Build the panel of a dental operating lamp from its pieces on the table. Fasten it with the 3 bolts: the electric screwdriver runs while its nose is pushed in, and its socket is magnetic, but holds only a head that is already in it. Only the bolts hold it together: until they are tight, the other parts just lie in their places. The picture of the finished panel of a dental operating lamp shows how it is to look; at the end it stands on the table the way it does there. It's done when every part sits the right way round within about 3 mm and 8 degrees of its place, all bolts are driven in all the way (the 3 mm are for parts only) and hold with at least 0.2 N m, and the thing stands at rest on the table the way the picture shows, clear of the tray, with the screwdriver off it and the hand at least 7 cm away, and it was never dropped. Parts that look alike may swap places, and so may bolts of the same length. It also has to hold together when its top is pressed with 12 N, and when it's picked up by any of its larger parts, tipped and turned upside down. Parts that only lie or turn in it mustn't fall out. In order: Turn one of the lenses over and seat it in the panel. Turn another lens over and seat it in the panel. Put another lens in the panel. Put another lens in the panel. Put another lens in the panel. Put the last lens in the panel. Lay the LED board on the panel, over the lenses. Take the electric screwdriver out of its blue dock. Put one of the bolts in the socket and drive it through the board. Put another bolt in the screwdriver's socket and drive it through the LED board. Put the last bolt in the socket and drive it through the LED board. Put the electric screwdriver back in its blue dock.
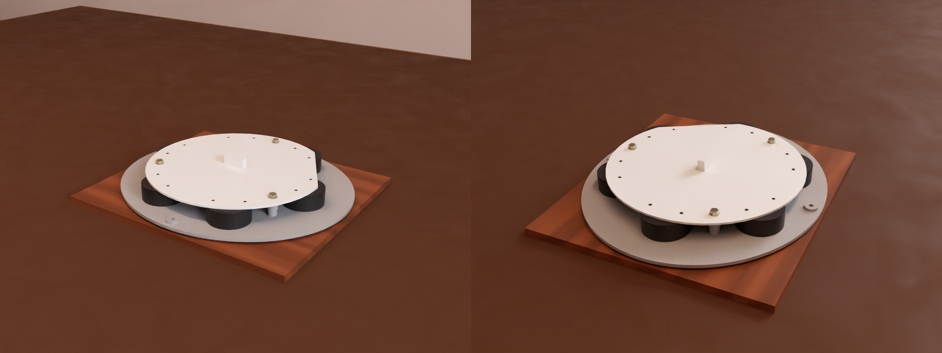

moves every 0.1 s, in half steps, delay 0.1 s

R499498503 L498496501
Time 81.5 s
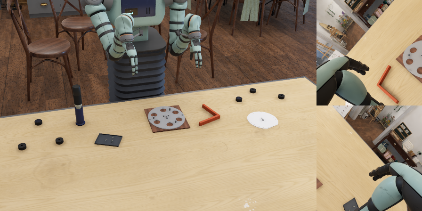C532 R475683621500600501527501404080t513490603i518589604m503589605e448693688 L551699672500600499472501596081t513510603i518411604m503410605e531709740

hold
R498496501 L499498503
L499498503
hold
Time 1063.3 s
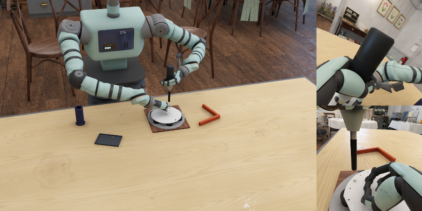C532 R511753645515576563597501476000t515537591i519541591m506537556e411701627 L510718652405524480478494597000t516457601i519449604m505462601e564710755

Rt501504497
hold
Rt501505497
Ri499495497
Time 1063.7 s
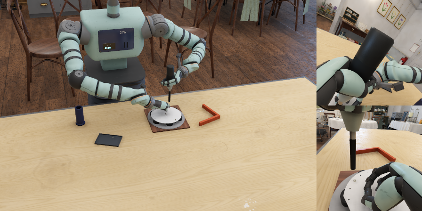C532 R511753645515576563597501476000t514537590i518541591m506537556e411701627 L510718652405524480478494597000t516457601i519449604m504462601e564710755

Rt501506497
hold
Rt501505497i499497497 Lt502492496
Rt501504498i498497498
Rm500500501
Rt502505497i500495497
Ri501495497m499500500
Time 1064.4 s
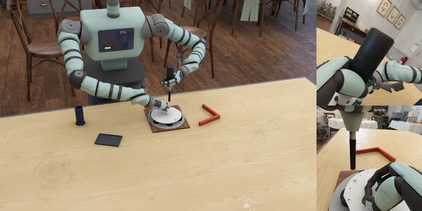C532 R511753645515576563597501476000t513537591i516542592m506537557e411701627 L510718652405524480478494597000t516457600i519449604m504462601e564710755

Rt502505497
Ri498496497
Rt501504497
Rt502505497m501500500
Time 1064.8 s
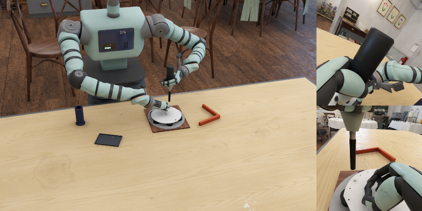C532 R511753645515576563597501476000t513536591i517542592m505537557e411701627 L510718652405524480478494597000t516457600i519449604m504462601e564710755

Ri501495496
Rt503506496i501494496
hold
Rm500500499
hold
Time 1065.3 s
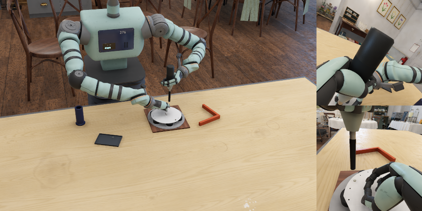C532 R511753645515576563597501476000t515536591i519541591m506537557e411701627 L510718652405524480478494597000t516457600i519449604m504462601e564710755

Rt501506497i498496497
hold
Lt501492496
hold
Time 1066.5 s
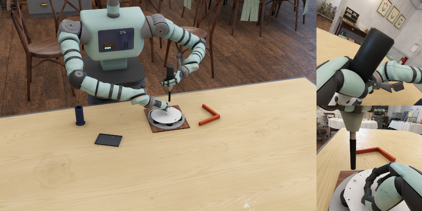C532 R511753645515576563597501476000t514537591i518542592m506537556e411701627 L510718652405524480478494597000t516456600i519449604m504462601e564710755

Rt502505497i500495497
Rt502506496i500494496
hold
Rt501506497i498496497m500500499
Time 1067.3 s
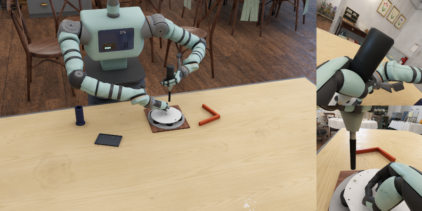C532 R511753645515576563597501476000t513536591i516542592m506537556e411701627 L510718652405524480478494597000t516456600i519449604m504462601e564710755

Ri501495497
Rt501504498i498497498m500500501
Rt501503498i497498498m500500502
Ri498498498
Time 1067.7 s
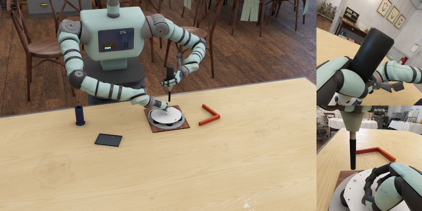C532 R511753645515576563597501476000t513537591i517542592m506537556e411701627 L510718652405524480478494597000t516456600i519449604m504462601e564710755

Ri500496497m500500502
Rt503506497i501495496m499500500
Ri501494496
Rm500500499
Ri501495497
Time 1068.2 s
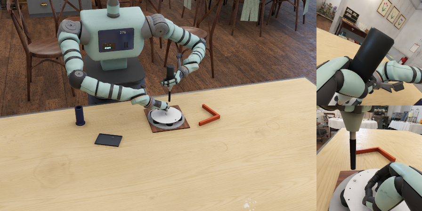C532 R511753645515576563597501476000t513537591i517542592m505537557e411701627 L510718652405524480478494597000t516456600i519449604m504462601e564710755

Rt502504497i499496497
Rt501503498i498497498
Rt502504498m500500501
Rt503505497i500495497
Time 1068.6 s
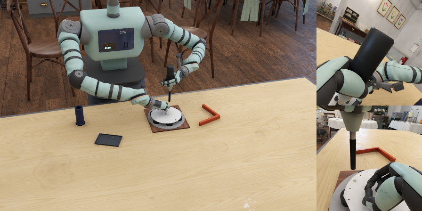C532 R511753645515576563597501476000t512536590i516542592m506537557e411701627 L510718652405524480478494597000t516456600i519449604m504462601e564710755

Rm500501500
Ri501496497m500500499
hold
hold
Ri501495497
hold
hold
Ri500496497
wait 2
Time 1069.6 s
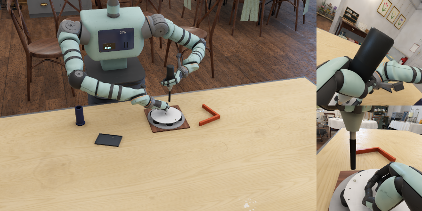C532 R511753645515576563597501476000t512536590i516542592m506537556e411701627 L510718652405524480478494597000t516456600i519449604m504462601e564710755

Ri501495497
hold
hold
hold
hold
Lt503492496
hold
hold
hold
Lt502492496
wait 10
Lt501492496
hold
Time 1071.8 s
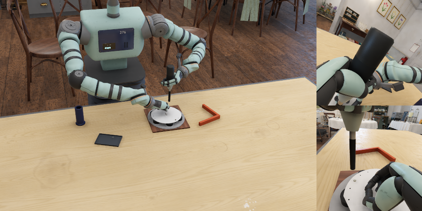C532 R511753645515576563597501476000t512536590i516542592m506536556e411701627 L510718652405524480478494597000t516456600i519449604m504462601e564710755

hold
hold
hold
hold
hold
hold
hold
hold
hold
hold
hold
hold
hold
hold
hold
hold
hold
hold
hold
hold
hold
Lt502492496
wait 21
Li499507498
hold
hold
hold
hold
hold
hold
hold
hold
hold
hold
hold
hold
hold
hold
R497488502
R497478502
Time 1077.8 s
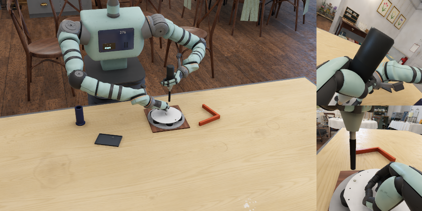C532 R511753645515576563597501476000t512536590i516542592m506536556e411701627 L510718652405524480478494597000t516456600i519449604m504462601e564710755

R496466500499498498500
R493458497499496498500
R481460488495492496500t503503498i500497498m500500501
R466470476491486494500t503501499i500500499m500500502
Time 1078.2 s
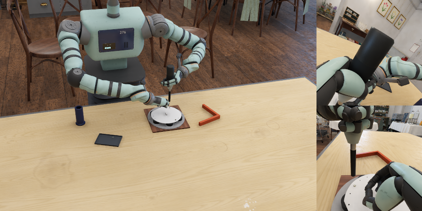C532 R511747645515577563597500477000t512536590i516542592m506536556e409697625 L510718652405524480478494597000t516456600i519449604m504462601e564710755

R456484466488478491500t503494500i499506500
R446496458484474489500t503498500i500502500m500499503
R441500454484472489500t503493501i499507501m500499503
R440498452484470489500t501495500i499506500
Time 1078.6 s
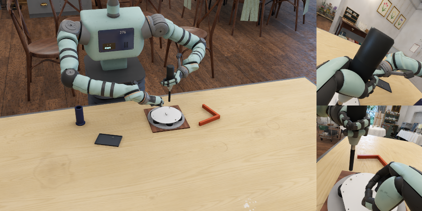C532 R502744637511582557599492492000t514534590i516545591m506536559e402698624 L510718652405524480478494597000t516456600i519449604m504462601e564710755

R440498452484470489500i499505500m500500502 L499494503
R443498453484470489500
R444496452483472487500t500499500e483496496
R443498453484472489500m499501501
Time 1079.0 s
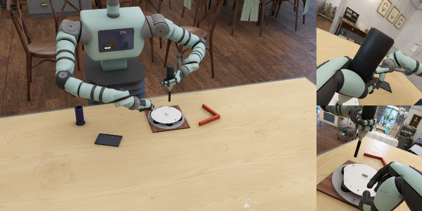C532 R489744625507587548597483517001t515529590i515550592m506535561e395701624 L510718652405524480478494597000t516456600i519449604m504462601e564710755

R440496452484472489500
R441496454484472489500
R445498456484472489500
R448502462485474491500
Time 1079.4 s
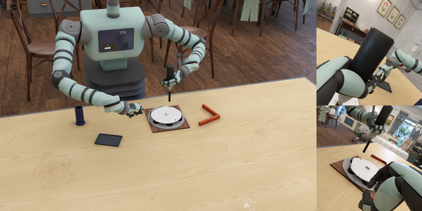C532 R477744614507592538589477539002t515528590i515550592m505536562e391700623 L510718652405524480478494597000t516456600i519449604m504462601e564710755

R454508467486476492500
R459512469486478492500
R463514471489480493500
R463514474489482493500
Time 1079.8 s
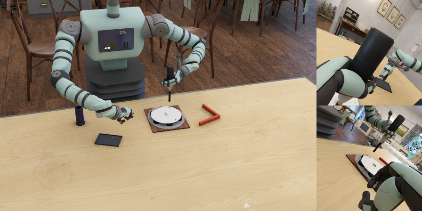C532 R466747604508596528577476559002t515528590i515550592m505536562e391700623 L510718652405524480478494597000t516456600i519449604m504462601e564710755

R463514474489482493500
R462514472487480494500
R464514475489482493500
R466512479490484495500
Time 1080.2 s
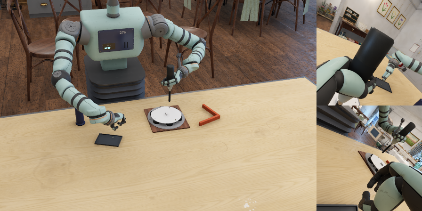C532 R459750598510597522567477570002t515528590i515550592m505536562e392699623 L510718652405524480478494597000t516456600i519449604m504462601e564710755

R474508485491488496500e514506503
R485504491493492497500
R492502498
Lt502492497
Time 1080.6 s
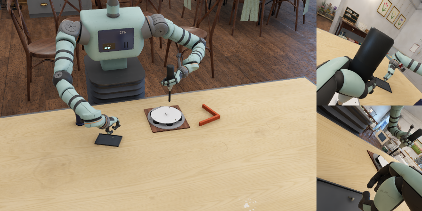C532 R454753594512598517559479578002t515528590i515550592m505536562e394700624 L510718652405524480478494597000t516456600i519449604m504462601e563710755

R497496502
hold
Lt503491496m501501500
hold
hold
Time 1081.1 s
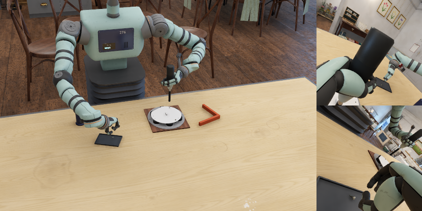C532 R454753594512598517559479578002t515528590i515550592m505536562e394700624 L510718652405524480478494597000t516457601i519449604m504462601e563710755

Lm500500501
hold
Li499506498m499501500
Lm499502499
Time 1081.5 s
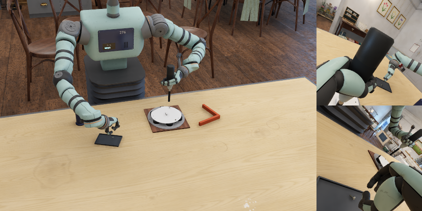C532 R454753594512598517559479578002t515528590i515550592m505536562e394700624 L510718652405524480478494597000t517457601i519449604m505461603e563710755

Lm500503498
hold
hold
Lt501491495m500501499
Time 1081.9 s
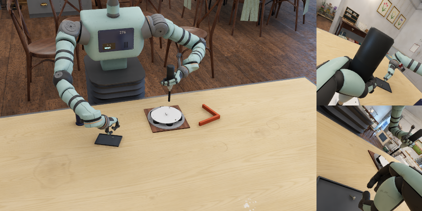C532 R454753594512598517559479578002t515528590i515550592m505536562e394700624 L510718652405524480478494597000t517457601i518449604m505462602e563710755

Lm499501500
hold
hold
Lt502492496m500503498
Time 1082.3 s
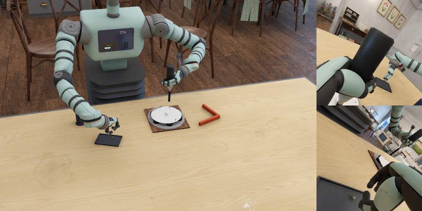C532 R454753594512598517559479578002t515528590i515550592m505536562e394700624 L510718652405524480478494597000t516456600i518449604m505462602e563710755

hold
hold
Lm500501500
hold
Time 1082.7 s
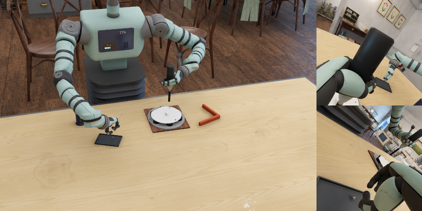C532 R454753594512598517559479578002t515528590i515550592m505536562e394700624 L510718652405524480478494597000t516457600i518449604m505462602e563710755

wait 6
Lm499502499
hold
hold
Lm500503498
hold
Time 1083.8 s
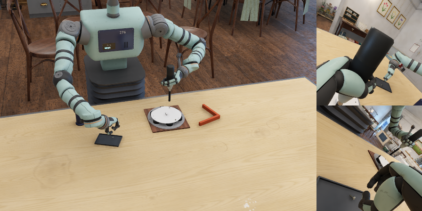C532 R454753594512598517559479578002t515528590i515550592m505536562e394700624 L510718652405524480478494597000t516457600i518449604m504463602e563710755

hold
Lm500502499
Lm500501500
hold
hold
Lm500502499
Lt501492497
hold
hold
Lt502491496
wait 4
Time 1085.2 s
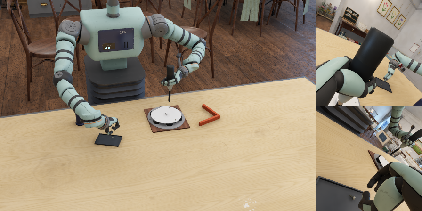C532 R454753594512598517559479578002t515528590i515550592m505536562e394700624 L510718652405524480478494597000t516457601i518449604m505463601e563710755

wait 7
R497502502
R496512505500498500500
R493522507500496500500
R491528508
R491528508500496500500
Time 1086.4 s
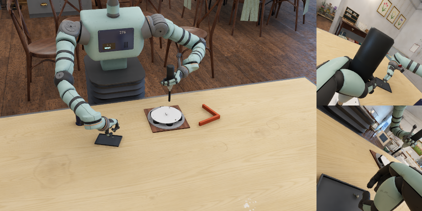C532 R453756595512598517558479579002t515528590i515550592m505536562e395701624 L510718652405524480478494597000t516457601i518449604m505463601e563710755

R493522507
R496512505 Lt501490495
R497506502
R497504502
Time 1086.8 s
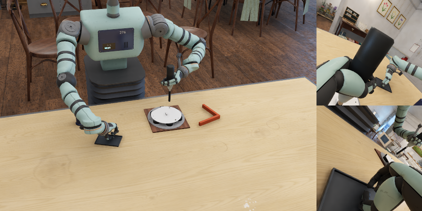C532 R452762596511598518557479580002t515528590i515550592m505536562e397703625 L510718652405524480478494597000t516457601i518449604m505463601e564710755

hold
hold
hold
Rt500499501
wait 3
Rt500499502
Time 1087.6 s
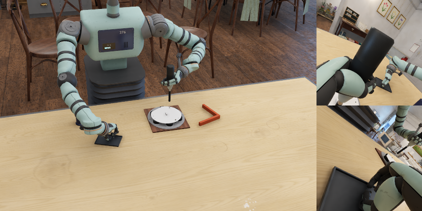C532 R452762595511598517557479580001t515529590i515550592m505536562e398703626 L510718652405524480478494597000t516457600i518449604m505463601e563710755

hold
hold
Rt500498502
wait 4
Rt500497501
hold
hold
Rt500502501i501497500
Rt500504501i501495500
hold
Rt500503500i500495500
Rt500503500i500495499
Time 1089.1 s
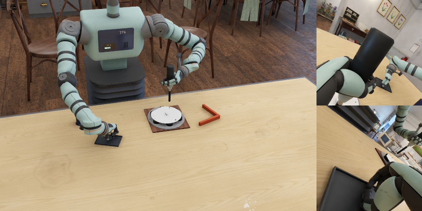C532 R452762595511598517557479580000t515532590i516547592m505536562e398703626 L510718652405524480478494597000t516457600i518449604m505463601e564710755

Rt500503500
Rt500499500i500499500
Rt500501499i500497499m500500499
Rm500500498
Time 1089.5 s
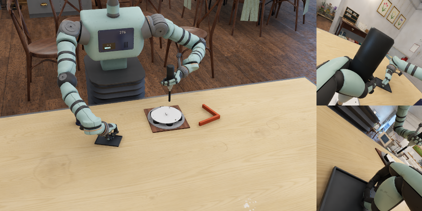C532 R452762595511598517557479580000t515533591i516544592m505536562e398703626 L510718652405524480478494597000t516457600i518449604m505463601e563710755

Ri501497498m501500497 Li500505498
hold
Rm500500498
Rm500500498 Lt502491496i499506499
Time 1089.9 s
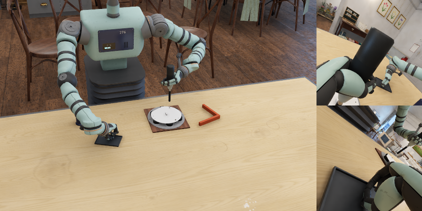C532 R452762595511598518557479580000t515533590i516544592m506536559e398704626 L510718652405524480478494597000t516456600i519449604m505463601e563710755

hold
Rm500501498
hold
Ri500498499 Li500506498
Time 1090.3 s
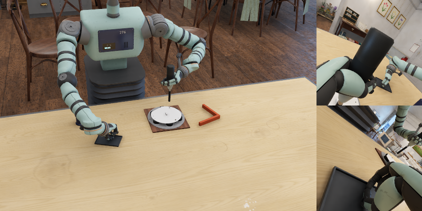C532 R452762595511598518557479580000t515533590i516544592m505536557e398704626 L510718652405524480478494597000t516457601i518449605m505463601e563710755

R497494502
R498490504m500500501
R498484504
R497480502i500499499
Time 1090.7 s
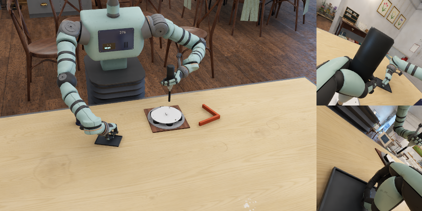C532 R452762595511598518557479580000t515533590i516544592m505537557e397703625 L510718652405524480478494597000t516457601i519449605m505463601e563710755

R497480502m500500501
R498482504
Rm500500501
hold
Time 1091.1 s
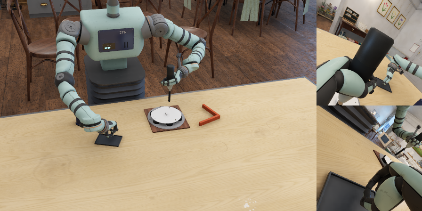C532 R452758595511598517557479580000t515533590i516544592m505537558e395703625 L510718652405524480478494597000t516457601i519449605m505463601e563710755

R497496502
Rm500500501
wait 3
Lt502490495
hold
hold
Rt501501500
Li499506498
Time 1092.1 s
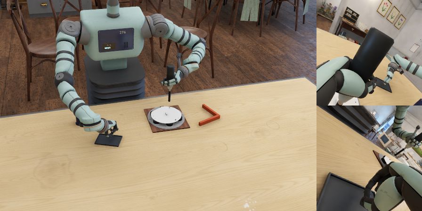C532 R452758595511598518557479580000t515533590i516544592m505537559e395703625 L510718652405524480478494597000t516456600i519449605m505463601e563710755

hold
Ri500499500
Rt500501499
hold
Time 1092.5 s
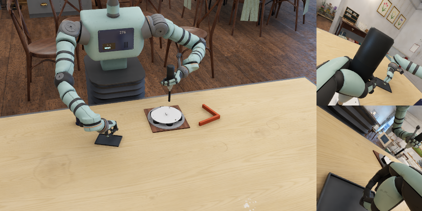C532 R452758595511598518557479580000t515533590i516544592m505537559e395703625 L510718652405524480478494597000t516456600i519449605m505463601e563710755

hold
L498496501
R499492503 L499496494
R499488503499500498500 L500494486502500499500t502491496
